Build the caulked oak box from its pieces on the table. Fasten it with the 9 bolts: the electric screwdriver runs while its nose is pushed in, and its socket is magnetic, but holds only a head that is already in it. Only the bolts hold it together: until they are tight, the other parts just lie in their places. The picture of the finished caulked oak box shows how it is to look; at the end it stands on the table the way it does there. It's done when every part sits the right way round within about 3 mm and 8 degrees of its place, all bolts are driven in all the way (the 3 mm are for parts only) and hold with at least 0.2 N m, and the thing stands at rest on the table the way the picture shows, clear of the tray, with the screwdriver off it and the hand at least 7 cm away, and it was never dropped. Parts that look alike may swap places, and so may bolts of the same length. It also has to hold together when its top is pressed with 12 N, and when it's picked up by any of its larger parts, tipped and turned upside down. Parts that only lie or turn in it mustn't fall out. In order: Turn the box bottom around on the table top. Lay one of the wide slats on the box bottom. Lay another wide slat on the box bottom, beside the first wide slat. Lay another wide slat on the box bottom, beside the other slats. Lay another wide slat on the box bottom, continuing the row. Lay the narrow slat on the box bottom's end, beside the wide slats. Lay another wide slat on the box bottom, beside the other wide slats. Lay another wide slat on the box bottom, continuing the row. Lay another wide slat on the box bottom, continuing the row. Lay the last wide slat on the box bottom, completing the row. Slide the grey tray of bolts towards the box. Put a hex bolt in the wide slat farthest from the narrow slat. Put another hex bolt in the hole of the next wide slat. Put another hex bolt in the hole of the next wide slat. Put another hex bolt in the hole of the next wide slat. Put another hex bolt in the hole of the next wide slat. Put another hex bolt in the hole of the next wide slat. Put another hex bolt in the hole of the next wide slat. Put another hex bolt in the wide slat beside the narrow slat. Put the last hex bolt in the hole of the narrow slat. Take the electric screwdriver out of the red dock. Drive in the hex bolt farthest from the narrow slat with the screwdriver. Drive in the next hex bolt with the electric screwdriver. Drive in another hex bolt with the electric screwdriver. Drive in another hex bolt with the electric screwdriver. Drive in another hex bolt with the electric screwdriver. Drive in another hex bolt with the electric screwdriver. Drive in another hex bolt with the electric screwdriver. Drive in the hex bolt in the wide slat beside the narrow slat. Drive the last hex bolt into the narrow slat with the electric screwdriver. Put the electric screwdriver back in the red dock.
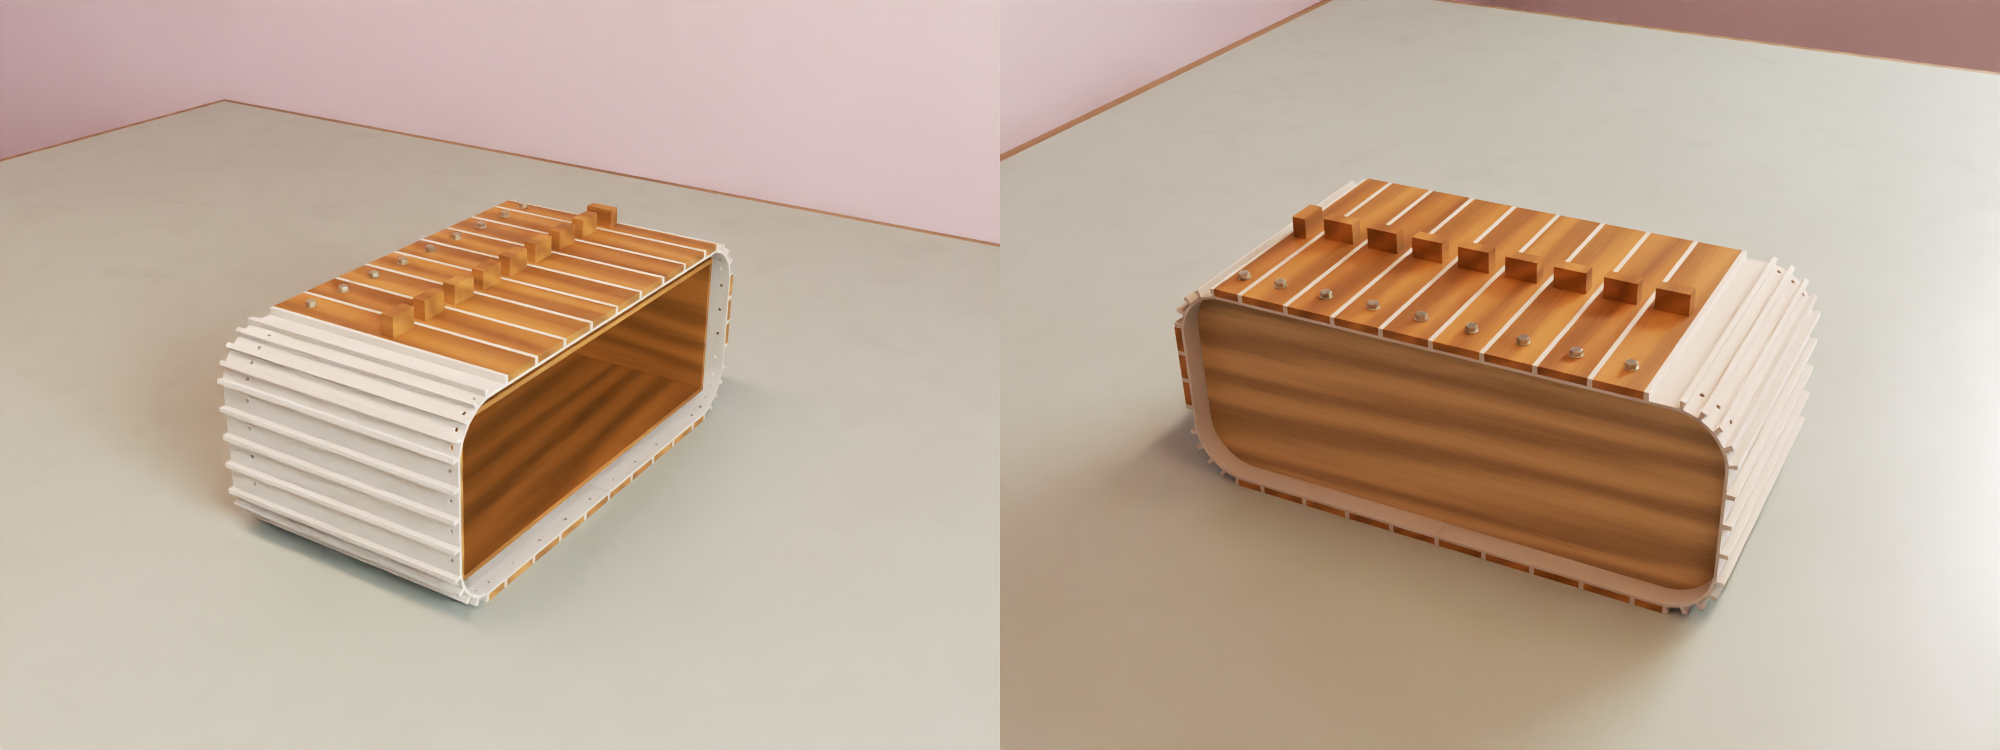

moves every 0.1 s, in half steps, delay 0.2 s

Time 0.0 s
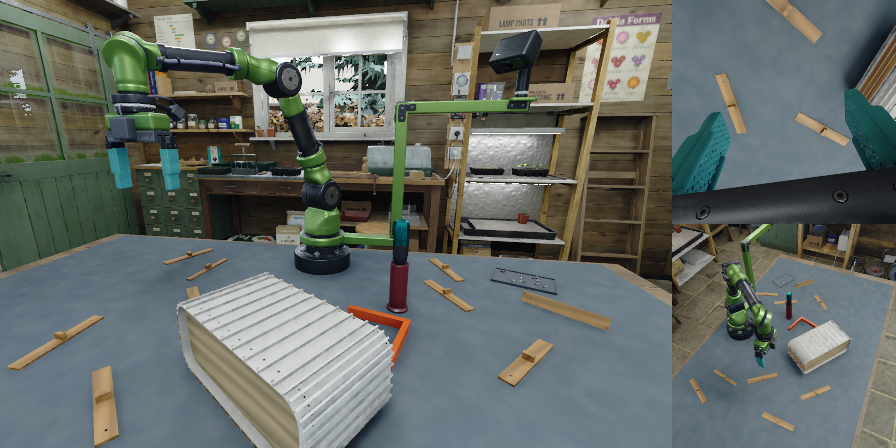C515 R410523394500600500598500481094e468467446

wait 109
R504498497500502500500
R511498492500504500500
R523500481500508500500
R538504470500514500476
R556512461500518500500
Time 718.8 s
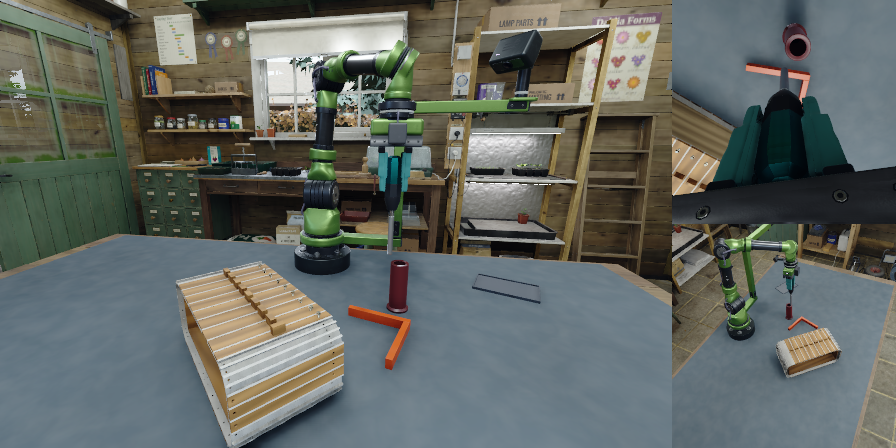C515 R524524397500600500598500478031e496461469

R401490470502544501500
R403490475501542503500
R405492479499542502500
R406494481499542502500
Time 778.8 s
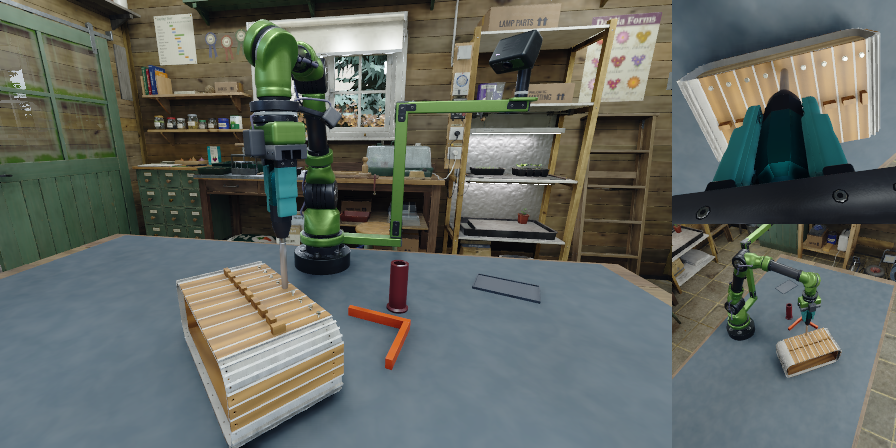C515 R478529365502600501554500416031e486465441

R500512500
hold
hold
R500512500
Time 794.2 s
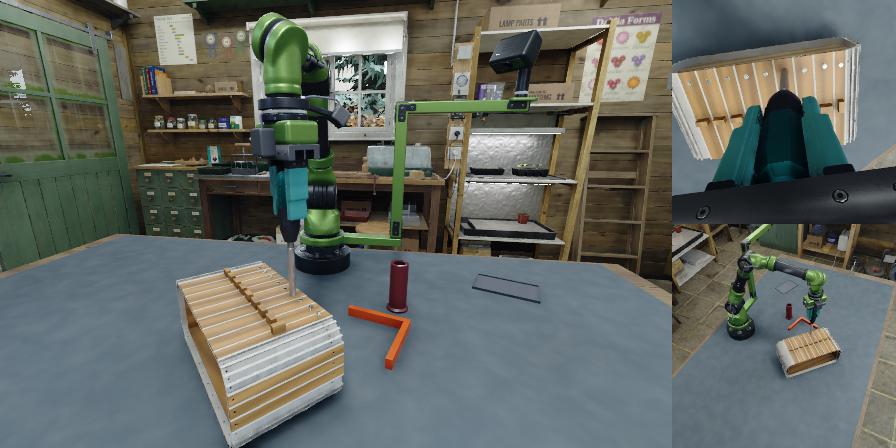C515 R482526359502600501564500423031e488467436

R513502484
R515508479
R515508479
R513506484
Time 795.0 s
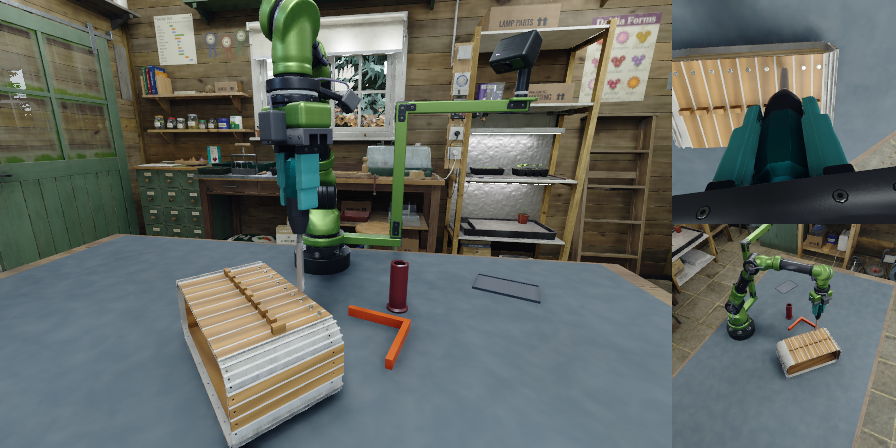C515 R486524353501600501568500427031e489470430

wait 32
R500502500
R500508500
R499512502
R501510503
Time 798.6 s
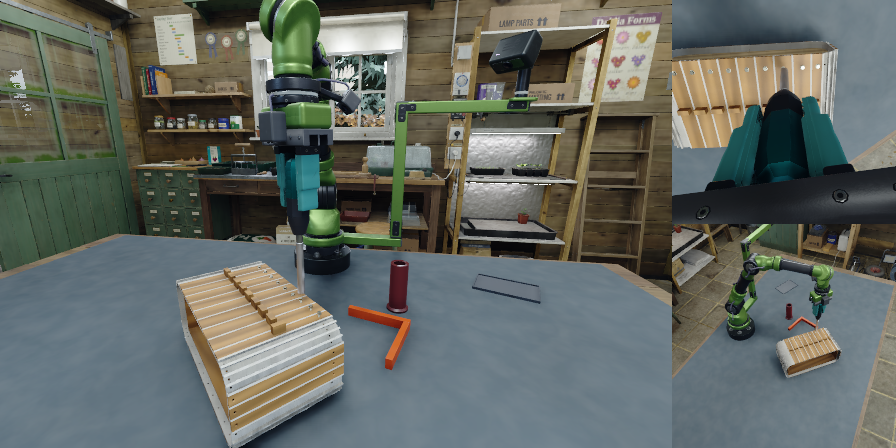C515 R486524353501600501568500427031e489470431

R500508500
R500506500
R500508500
R500510500
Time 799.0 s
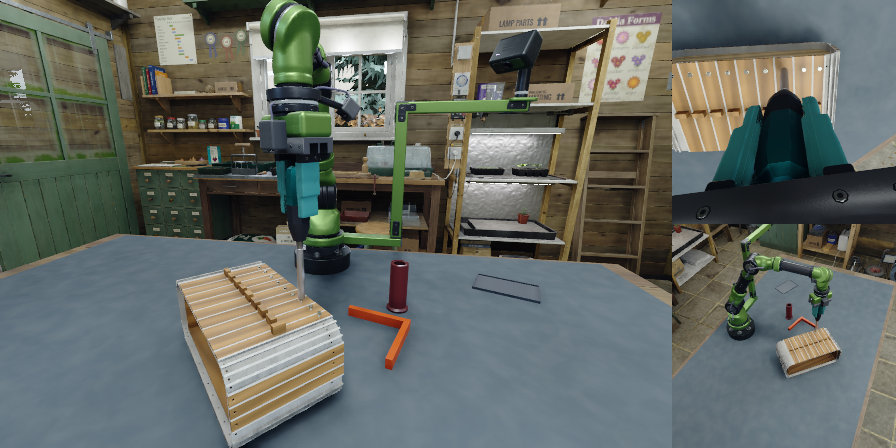C515 R486526354501600501568500427031e489470431

R500510500
R500510500
R500510500
R501512498
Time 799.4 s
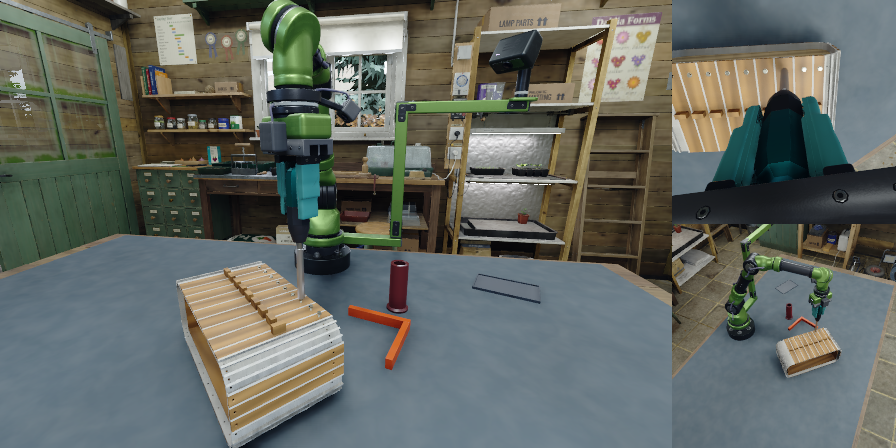C515 R486527354501600501568500427031e489470431

hold
R502510501
R500510500
R500512500
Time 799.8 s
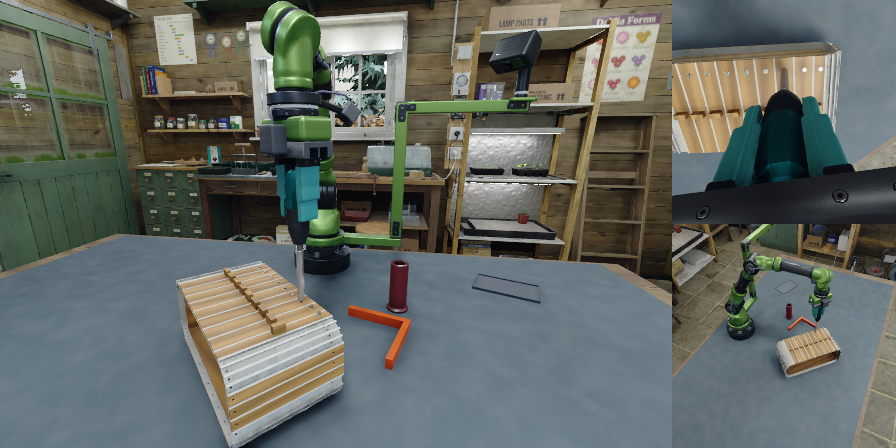C515 R486527354501600501568500426031e489470431

hold
hold
hold
R500512500
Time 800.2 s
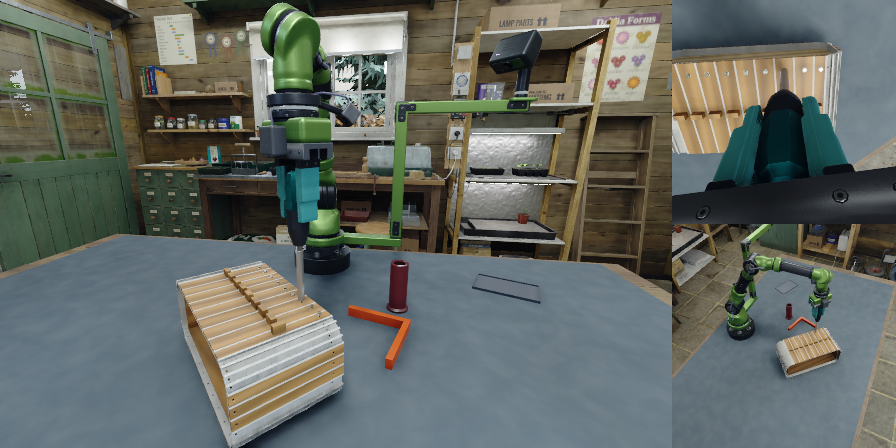C515 R486528354501600501568500427031e489470431

hold
R503512499
hold
R500514500
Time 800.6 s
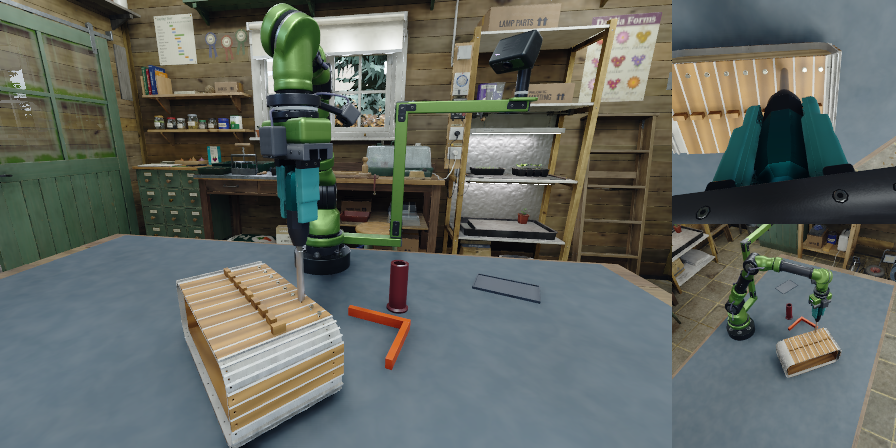C515 R486528354501600501568500427031e489470431

hold
hold
hold
hold
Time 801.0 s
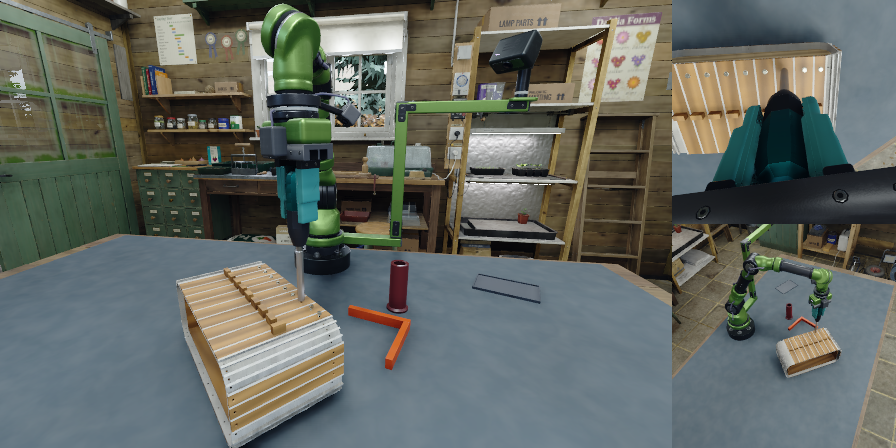C515 R486528354501600501568500427031e489470431

hold
hold
hold
hold
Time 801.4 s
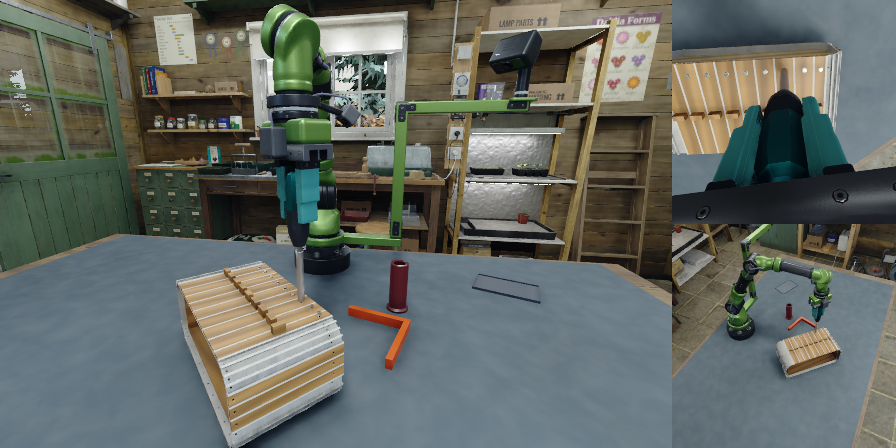C515 R486528354501600501568500427031e489470431

hold
hold
hold
R503512499
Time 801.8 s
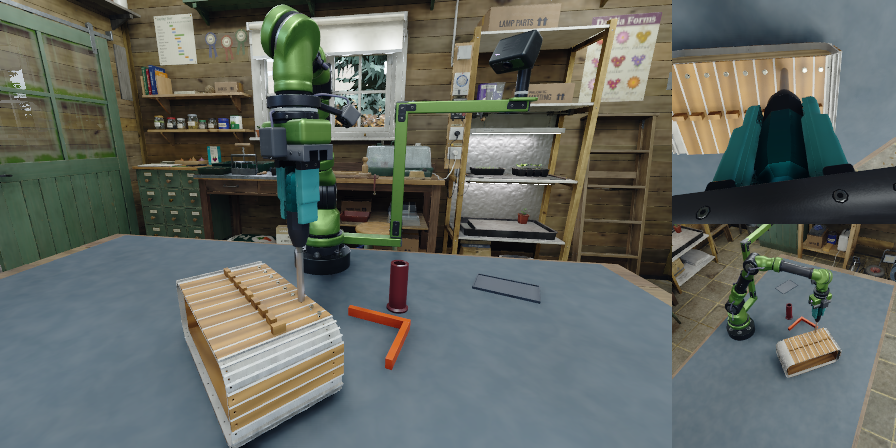C515 R486528354501600501568500427031e489470431

hold
R500514500
R500512500
hold
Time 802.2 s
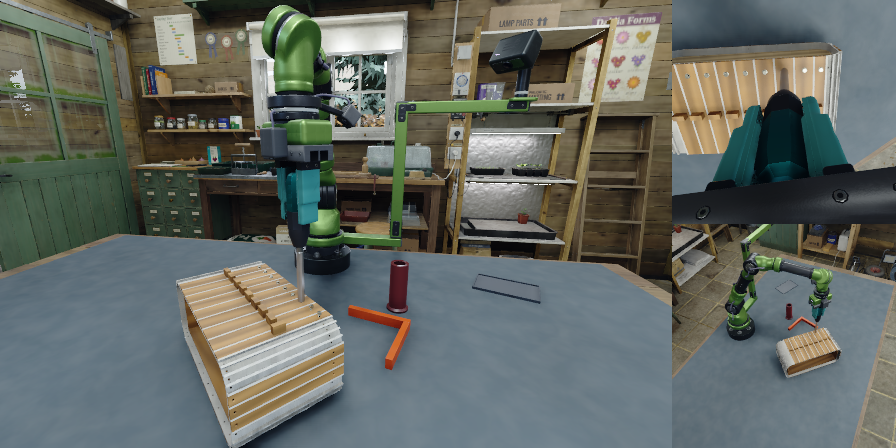C515 R486528354501600501568500427031e489470431

hold
hold
R500514500
hold
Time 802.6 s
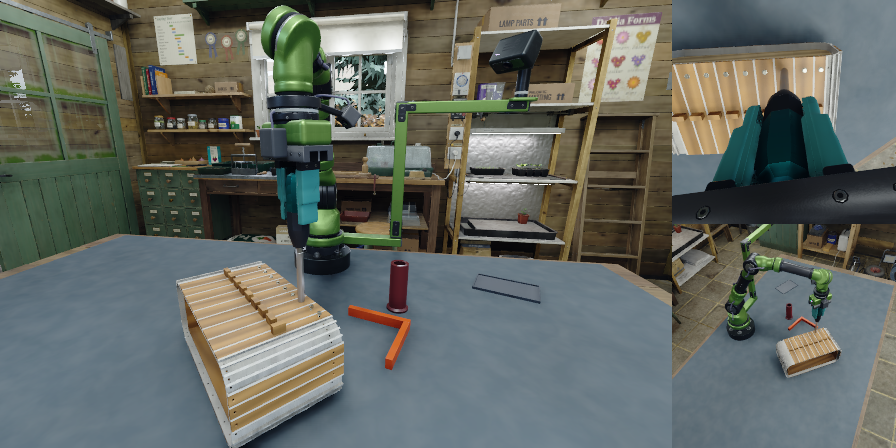C515 R486529354501600501568500427031e489470431

hold
R501512498
hold
hold
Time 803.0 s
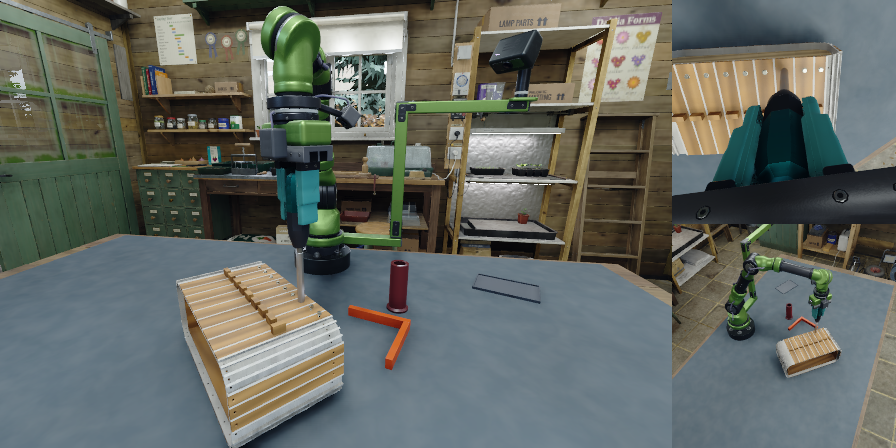C515 R486529354501600501568500427031e489470431

hold
R502512501
hold
hold
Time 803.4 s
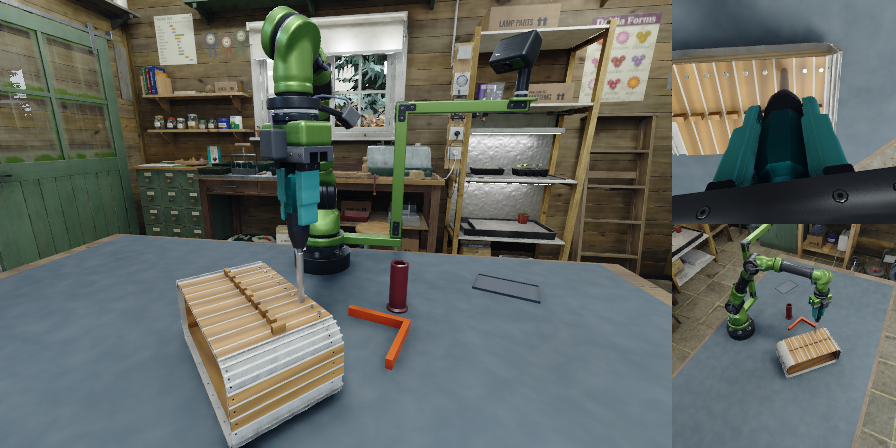C515 R486529354501600501568500427031e489470431

hold
hold
R500512500
hold
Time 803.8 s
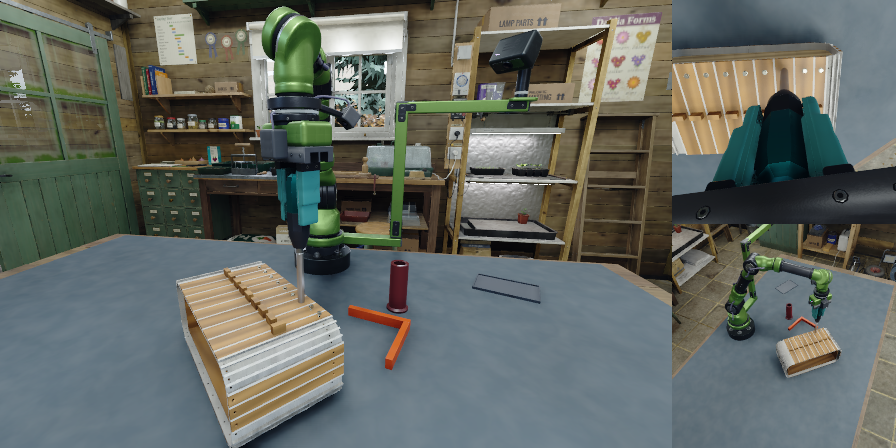C515 R486529354501600501568500427031e489470431

hold
Re508502497
R500510500
R501480498500492500500
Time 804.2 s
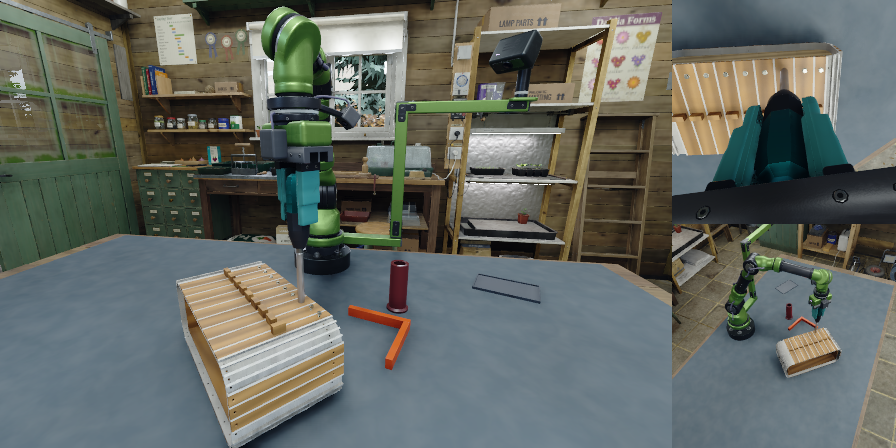C515 R486529354501600501568500427031e490470431

R499444497501484498500
R503450495501486498500
R505482489
R511508483
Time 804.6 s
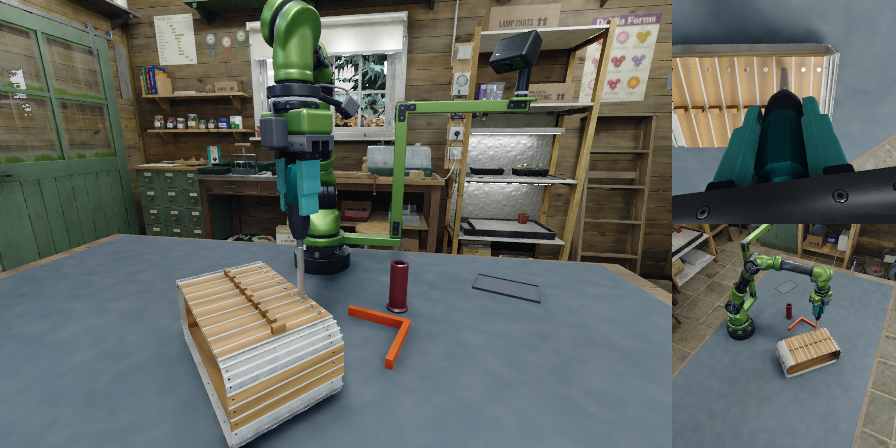C515 R486522353502600501573500432031e490470430

R515512479
R517510480
R513508484
hold
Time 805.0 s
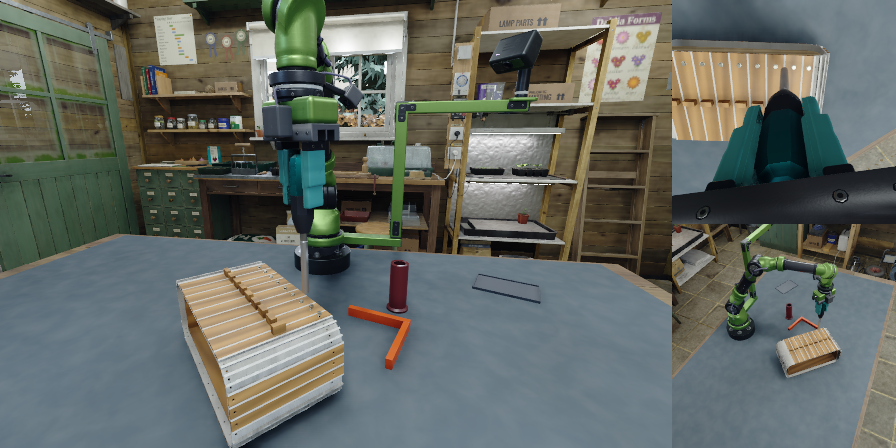C515 R489523349502600502574500433031e491473425

hold
R500498500
hold
hold
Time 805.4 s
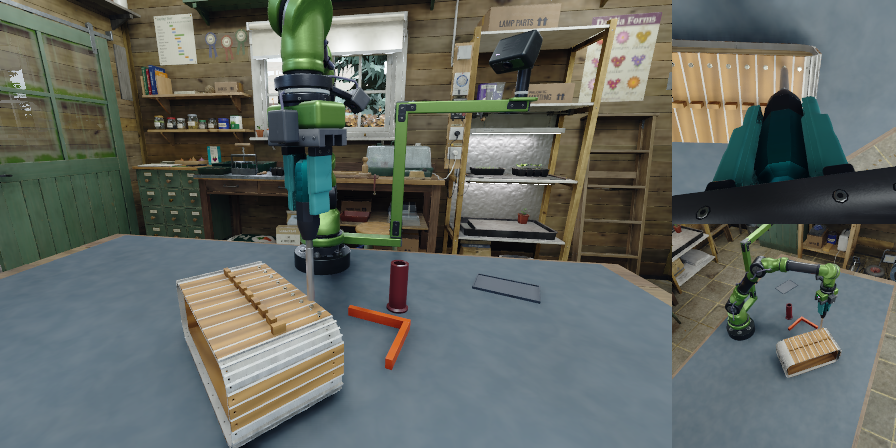C515 R490524348502600502574500433031e491473424

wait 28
R500502500
R500508500499500502500
R500510500
R500508500
R500506500
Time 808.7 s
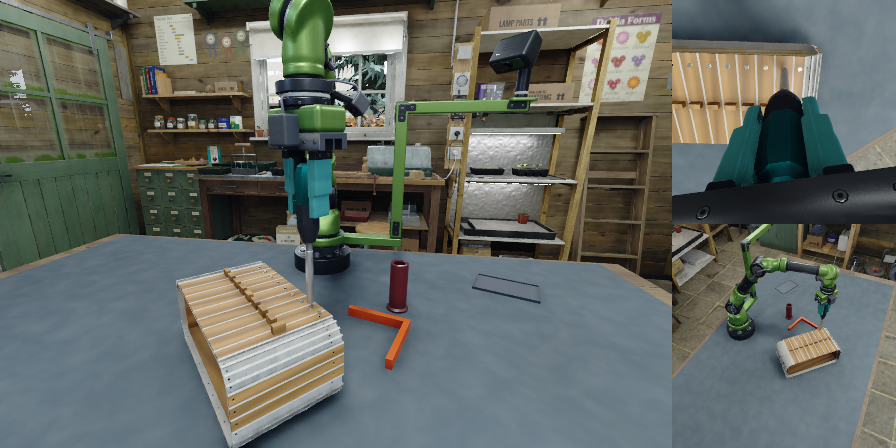C515 R490525348501600501574500433031e491473425

R500504500
R500506500
R500510500
hold
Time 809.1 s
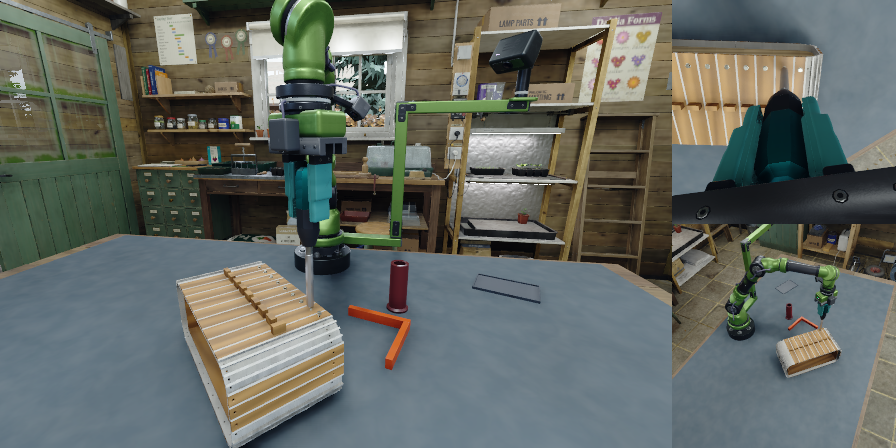C515 R490526348501600501574500433031e491473425

R501508498
R501510498
R498512499
R498512499
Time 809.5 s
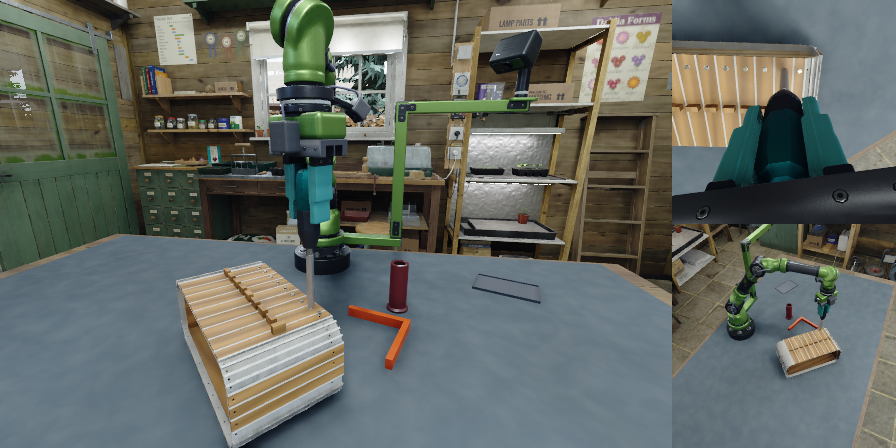C515 R490527348501600501574500433031e491473425

hold
hold
R500512500
hold
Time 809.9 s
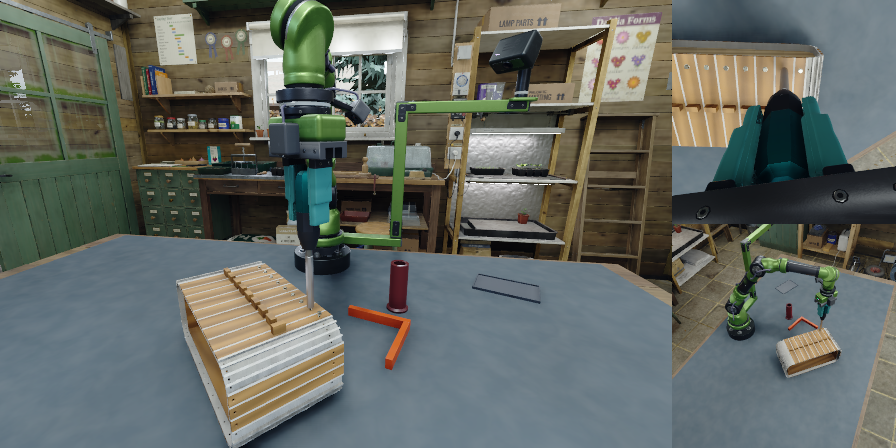C515 R490528348501600501574500433031e491473425

R501512498
hold
hold
R500512500
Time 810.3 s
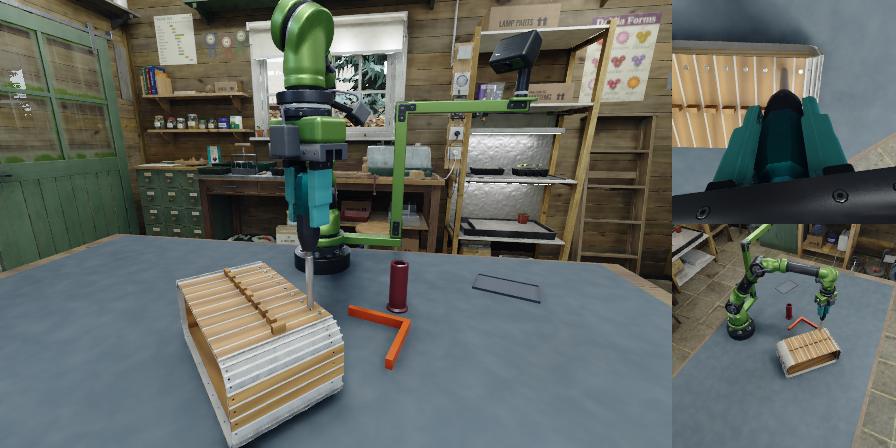C515 R490528348501600501574500433031e491473425

hold
hold
hold
R501514498
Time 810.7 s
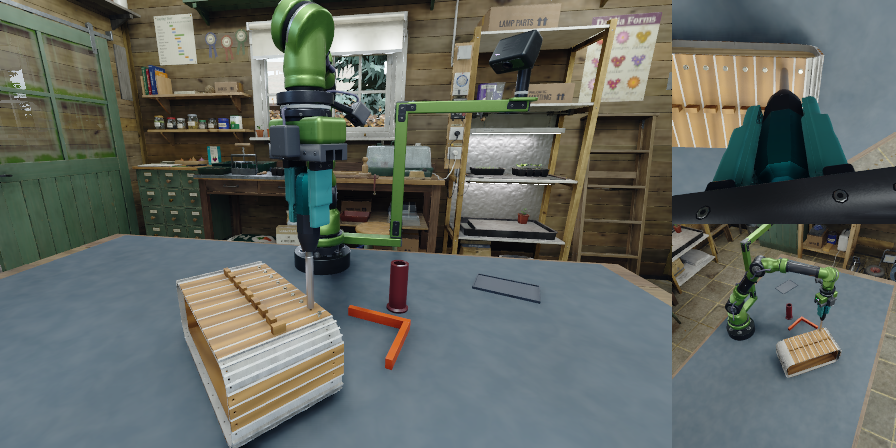C515 R490528348501600501574500433031e491473425

hold
hold
hold
hold
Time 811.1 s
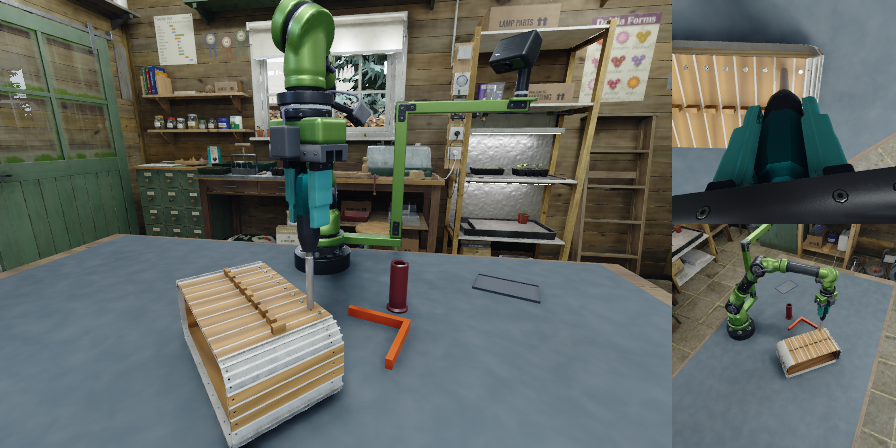C515 R490528348501600501574501433031e491473425

hold
hold
hold
hold
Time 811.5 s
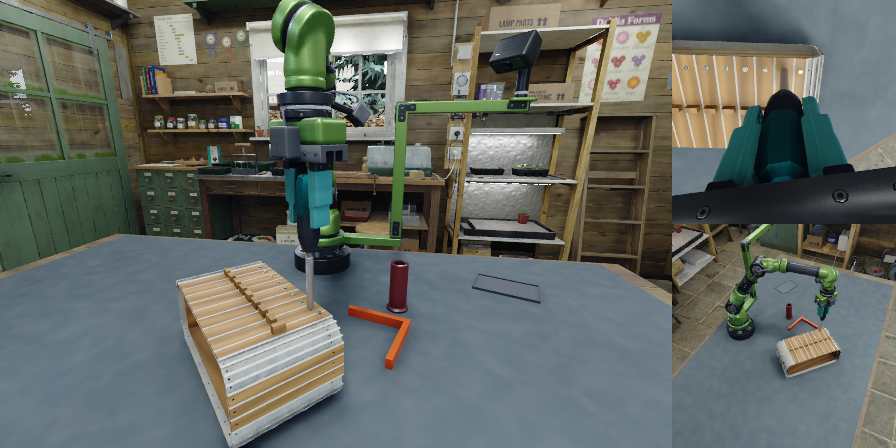C515 R490528348501600501574501433031e491473425

hold
R500512500
hold
R500514500
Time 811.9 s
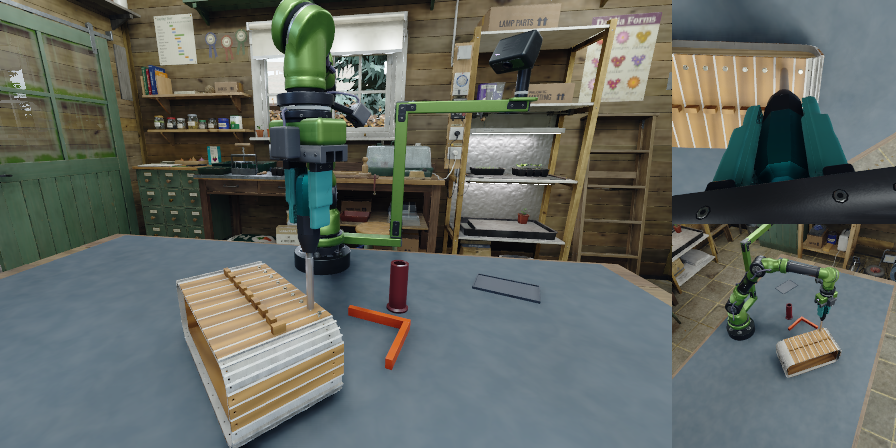C515 R490528348501600501574500433031e491473425

hold
hold
hold
hold
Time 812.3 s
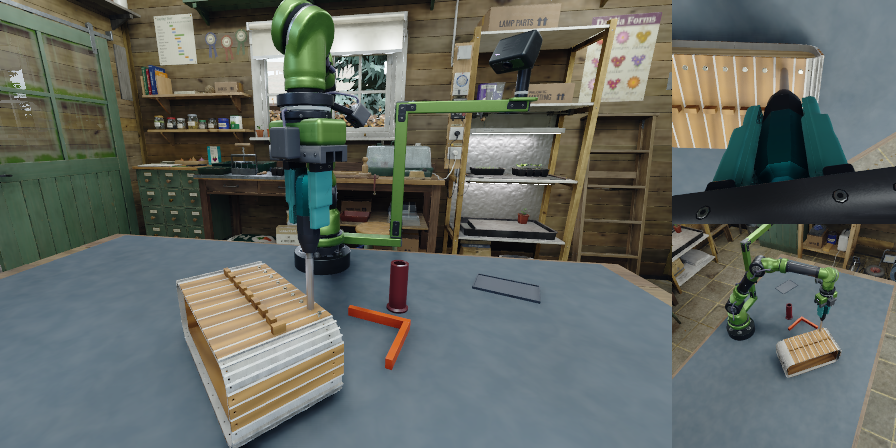C515 R490529348501600501574500433031e491473425

hold
hold
hold
hold
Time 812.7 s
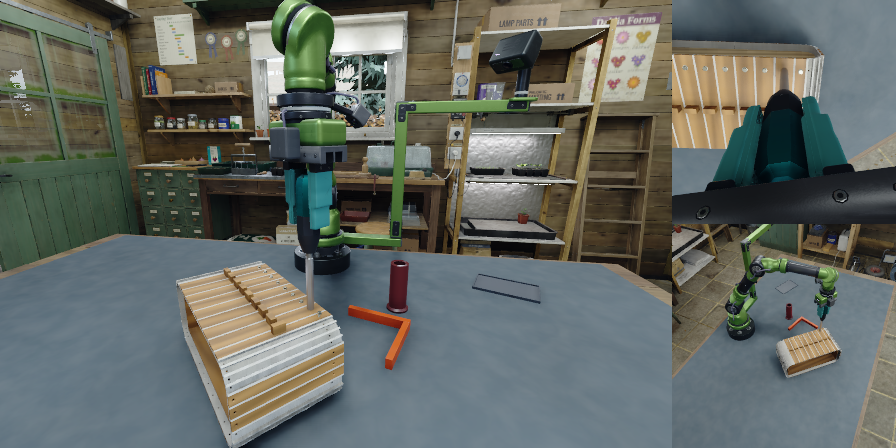C515 R490529348501600501574500433031e491473425

hold
R501514498
hold
hold
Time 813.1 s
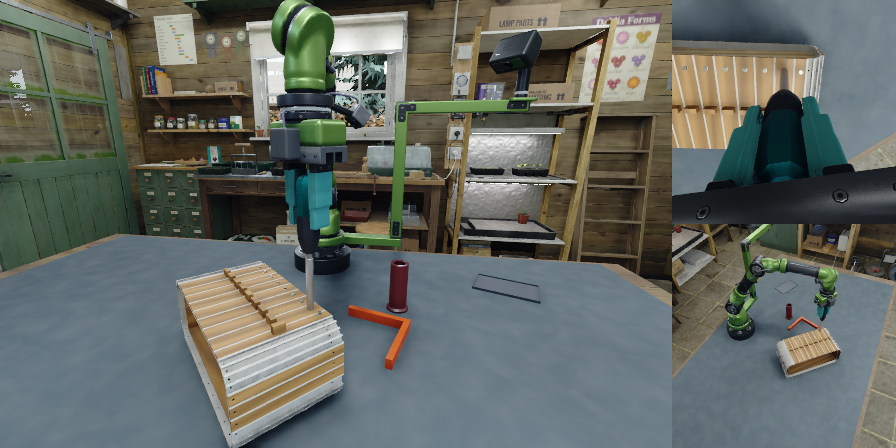C515 R490529348501600501574500433031e491473425

hold
R500512500
hold
hold
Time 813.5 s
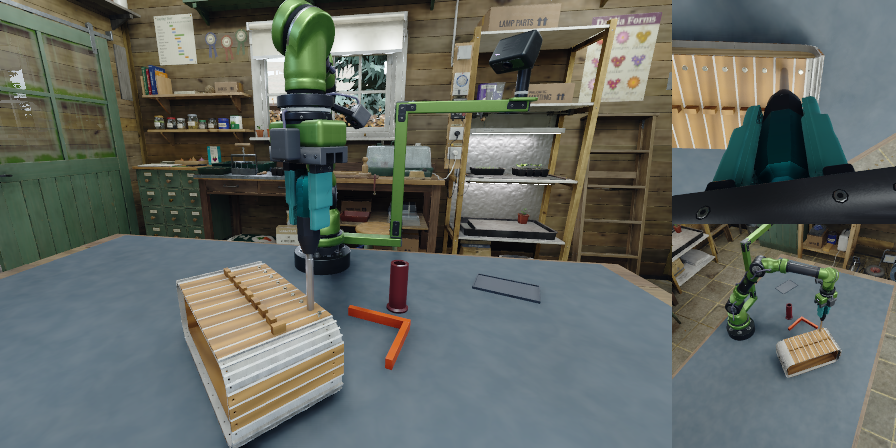C515 R490529348501600501574500433031e491473425

hold
hold
hold
hold
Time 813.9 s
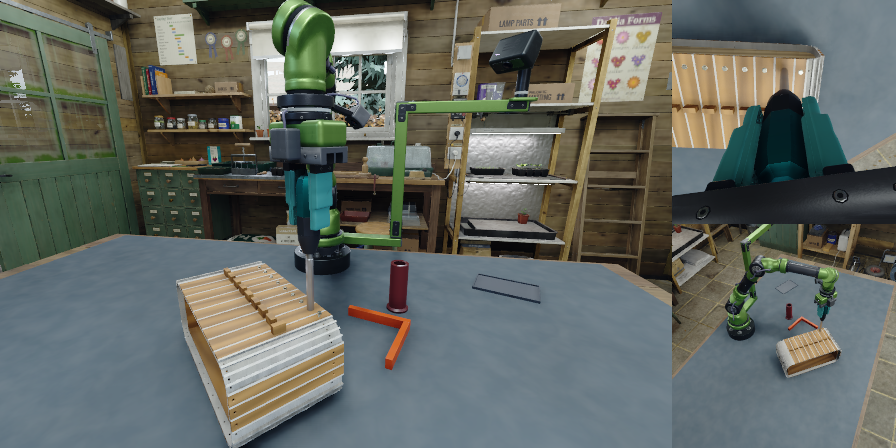C515 R490529348501600501574500433031e491473425

hold
R501508498
R499478497501492498500
R499446497501482498500
R505456491498486499500
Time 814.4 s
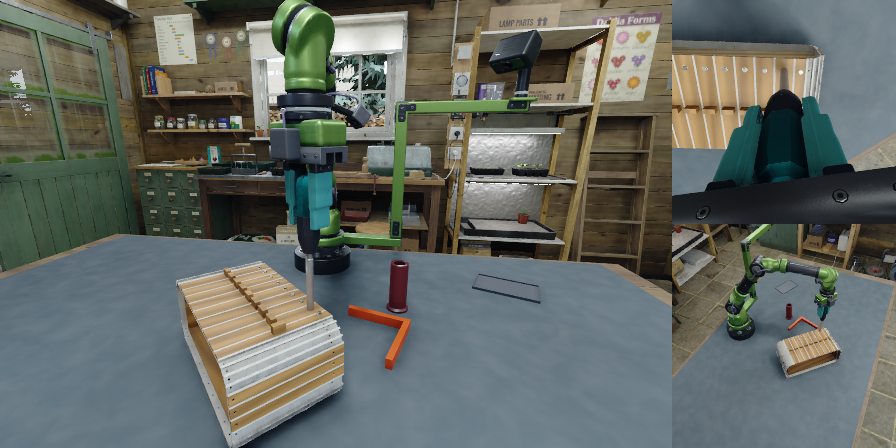C515 R490527348501600502576501435031e491474424

R512490486
R514512480
R514512480
R509506487
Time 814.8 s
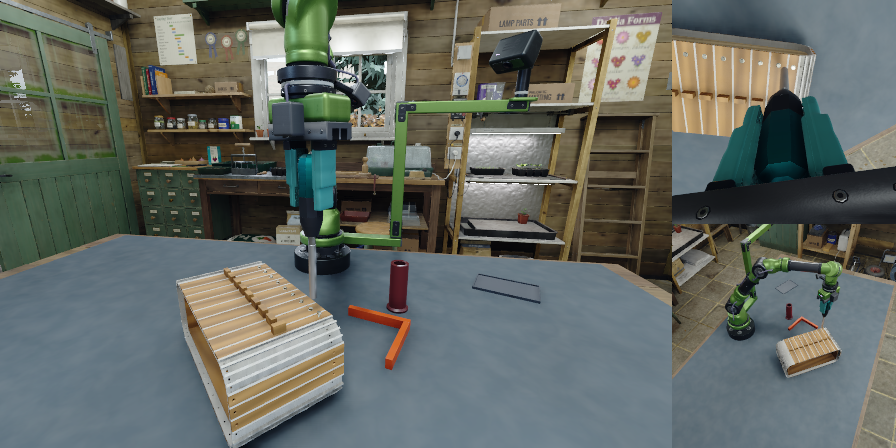C515 R492523345501600501580500439031e491476421

hold
hold
hold
hold
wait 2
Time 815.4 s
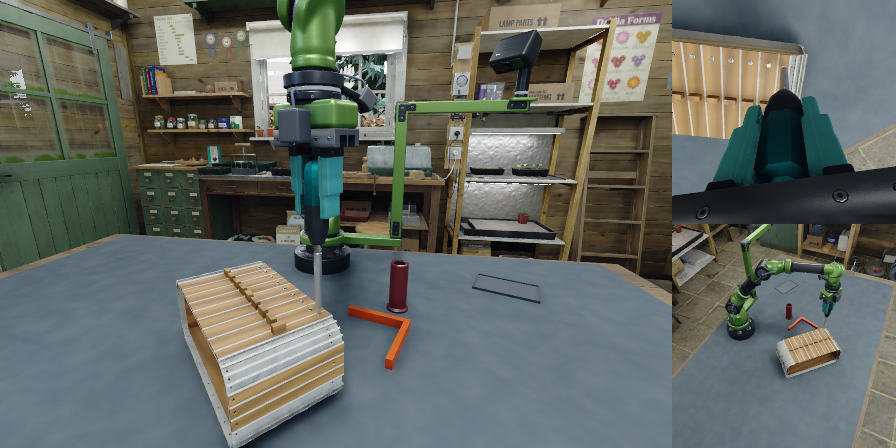C515 R493524343501600501579500439031e492477419

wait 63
R500500500
R500506500
R501512503
R501510503
R500506500
R500504500
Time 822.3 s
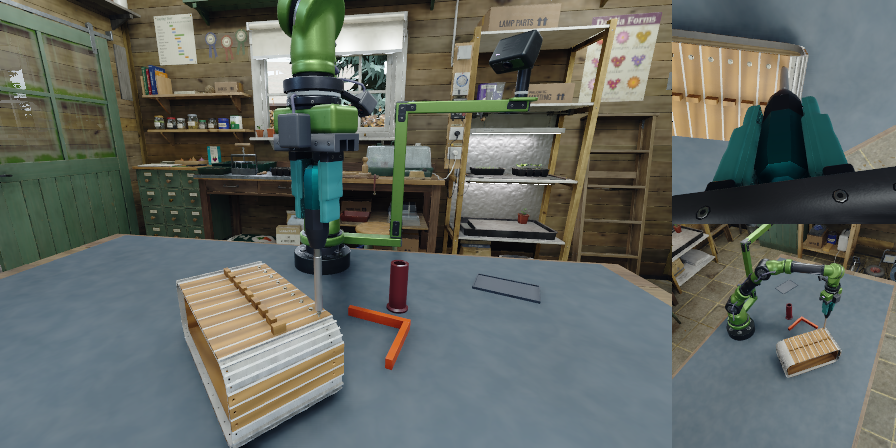C515 R493526343501600501579500439031e492477420

R500508500
R500510500
R500510500
R500510500
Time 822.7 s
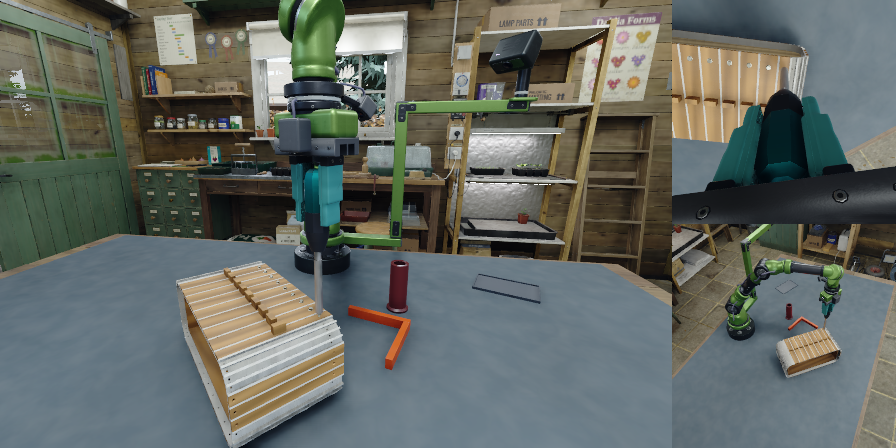C515 R493527343501600501579500439031e492476420

R500512500
hold
R500510500
hold
